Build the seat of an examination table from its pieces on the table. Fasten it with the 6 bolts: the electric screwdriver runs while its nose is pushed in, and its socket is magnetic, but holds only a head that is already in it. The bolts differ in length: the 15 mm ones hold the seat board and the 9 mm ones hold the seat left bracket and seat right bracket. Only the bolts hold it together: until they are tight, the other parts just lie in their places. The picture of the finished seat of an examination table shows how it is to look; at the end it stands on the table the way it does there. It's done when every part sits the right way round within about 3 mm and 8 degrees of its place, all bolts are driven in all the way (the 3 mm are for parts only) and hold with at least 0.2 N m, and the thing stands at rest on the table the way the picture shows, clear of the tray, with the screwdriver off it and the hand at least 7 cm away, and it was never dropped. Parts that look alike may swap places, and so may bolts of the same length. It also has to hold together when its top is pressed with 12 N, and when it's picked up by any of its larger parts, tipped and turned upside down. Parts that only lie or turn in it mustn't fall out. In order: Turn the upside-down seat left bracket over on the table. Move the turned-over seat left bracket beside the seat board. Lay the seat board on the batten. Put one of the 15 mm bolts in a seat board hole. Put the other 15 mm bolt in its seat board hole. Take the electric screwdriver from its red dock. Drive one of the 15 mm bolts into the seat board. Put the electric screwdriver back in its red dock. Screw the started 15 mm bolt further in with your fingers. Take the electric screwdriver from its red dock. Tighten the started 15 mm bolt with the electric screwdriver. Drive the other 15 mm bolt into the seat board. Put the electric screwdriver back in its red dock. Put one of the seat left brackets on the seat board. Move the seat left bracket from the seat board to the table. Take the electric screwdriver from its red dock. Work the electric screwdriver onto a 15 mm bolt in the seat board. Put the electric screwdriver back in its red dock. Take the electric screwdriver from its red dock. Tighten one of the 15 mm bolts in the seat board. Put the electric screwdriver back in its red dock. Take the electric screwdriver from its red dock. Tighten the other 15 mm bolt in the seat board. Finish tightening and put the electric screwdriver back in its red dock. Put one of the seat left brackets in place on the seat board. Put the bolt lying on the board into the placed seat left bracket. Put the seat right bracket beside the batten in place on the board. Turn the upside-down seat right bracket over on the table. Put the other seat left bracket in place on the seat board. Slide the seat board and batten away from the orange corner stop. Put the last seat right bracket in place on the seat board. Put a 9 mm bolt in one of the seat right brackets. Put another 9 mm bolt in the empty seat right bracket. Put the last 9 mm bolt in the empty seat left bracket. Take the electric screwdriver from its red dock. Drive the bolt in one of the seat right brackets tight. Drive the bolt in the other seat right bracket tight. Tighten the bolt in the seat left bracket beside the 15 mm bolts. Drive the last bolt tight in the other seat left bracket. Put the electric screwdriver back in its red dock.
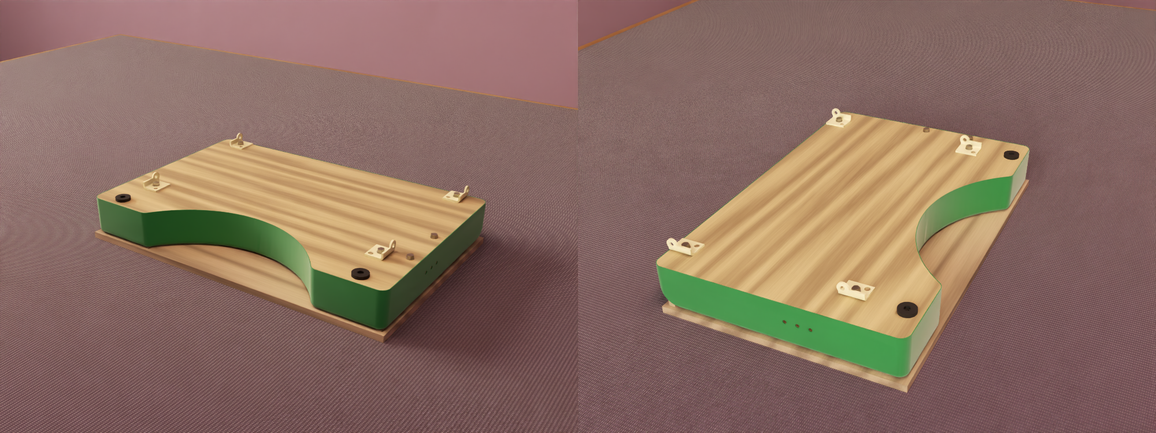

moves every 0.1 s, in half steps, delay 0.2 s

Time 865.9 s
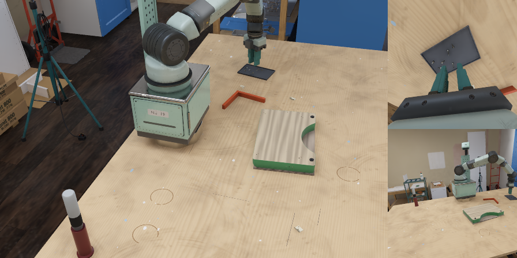C536 R555737697500600500563500423011e534626637

R500534500
R498524501
R500518500
R503512501
R503508501
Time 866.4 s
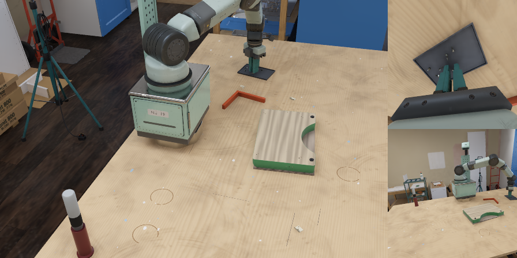C536 R555745697500600500563500422011e535632639

hold
R500504500
R500504500
hold
R500504500
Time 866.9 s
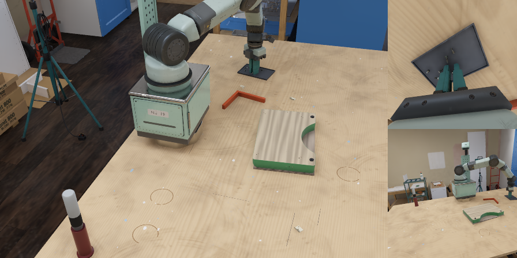C536 R555747697500600500563500422011e535634639

R500504500500500500489
R500506500
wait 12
R499498498
R497488499
R496488501
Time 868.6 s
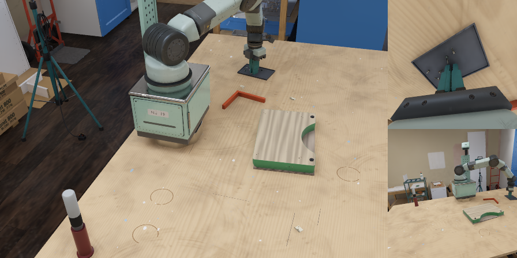C536 R555747697500600500563500422006e535634639

R496500501
R497508499
R500508500
R500504500
R500504500500500500514
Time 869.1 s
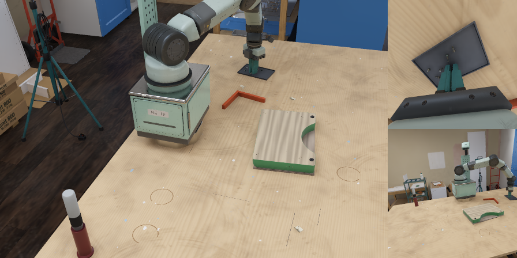C536 R555746697500600500563500422006e535633640

R500502500500500500505
R500500500
hold
hold
R502500499501500502500
